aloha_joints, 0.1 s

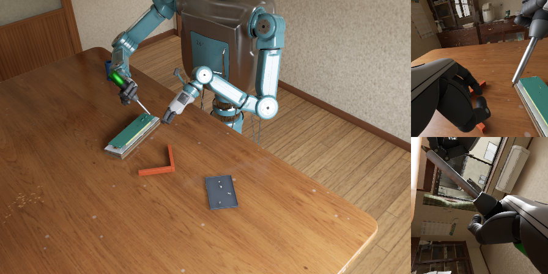R joints 52 32 -54 97 -20 4 16, 626 -29 235, 92 35 -19, -21 82 53, 0, tips 35 64 103, 20 38 68, 6 37 67. L joints 30 18 -41 125 -6 -85 79, 510 69 126, 33 -43 -84, -90 -41 -15, 0, tips 18 -37 106, 19 -57 108, 6 -44 71. Torso joints 255. Base. Camera 1345 928 1044, -60 -48 -64, -62 79 -1
[0.520, 0.308, -0.708, 2.189, -0.106, -1.483, 1.373, 0.00, 0.018, -0.037, 0.106, 0.019, -0.057, 0.108, 0.006, -0.044, 0.071, 0.907, 0.567, -0.941, 1.689, -0.354, 0.063, 0.272, 0.00, 0.035, 0.064, 0.103, 0.020, 0.038, 0.068, 0.006, 0.037, 0.067, 0.255, 0.000, 0.000, 0.000]

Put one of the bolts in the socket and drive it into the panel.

[0.648, 0.285, -0.775, 2.058, 0.017, -1.505, 1.196, 0.02, 0.018, -0.035, 0.106, 0.018, -0.060, 0.108, 0.006, -0.043, 0.074, 0.938, 0.647, -1.003, 1.739, -0.399, 0.015, 0.232, 0.00, 0.034, 0.065, 0.102, 0.021, 0.047, 0.057, 0.006, 0.044, 0.058, 0.256, 0.000, 0.000, 0.000]
